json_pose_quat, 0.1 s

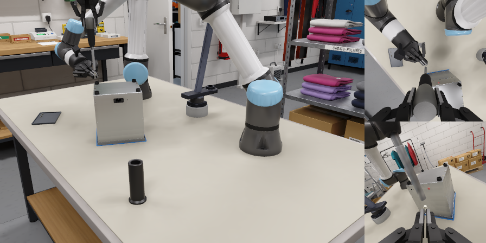R 377 -247 957, -9 96 -26, 94 0 -34, 3. L 382 -219 1175, 1 1 -100, -81 58 -1, 34. Camera 964 1124 1275, -58 -74 -35, -79 62 0
{"right": {"position": [0.377, -0.247, 0.957], "rotation": [0.514, -0.630, -0.485, -0.322], "gripper": 0.003}, "left": {"position": [0.382, -0.219, 1.175], "rotation": [0.007, -0.458, 0.889, 0.000], "gripper": 0.034}}

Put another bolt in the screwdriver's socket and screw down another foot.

{"right": {"position": [0.376, -0.247, 0.957]}, "left": {"position": [0.378, -0.222, 1.171], "rotation": [0.007, -0.458, 0.889, -0.001], "gripper": 0.024}}
